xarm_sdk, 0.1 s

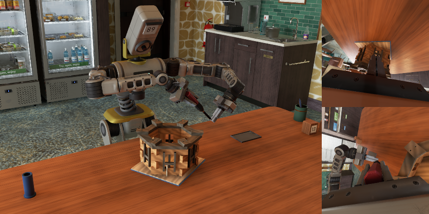R 455 87 298, 21 78 -59, 45 -61 -65, 30. L 442 224 171, -3 -65 -76, 100 2 -6, 2. Base. Camera 1688 -857 827, -80 49 -34, 52 85 1
right.set_servo_cartesian([455.4, 86.6, 298.2, -132.2, -28.8, 8.3])
right.set_gripper_position(228)
left.set_servo_cartesian([442.0, 224.2, 171.0, -175.6, 40.8, 94.0])
left.set_gripper_position(12)
base.move(0.0, 0.0, 0.0)

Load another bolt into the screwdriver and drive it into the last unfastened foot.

right.set_servo_cartesian([455.8, 86.1, 299.5, -132.0, -23.0, 2.2])
right.set_gripper_position(0)
left.set_servo_cartesian([441.7, 224.9, 170.6, -175.7, 40.7, 94.0])
left.set_gripper_position(2)
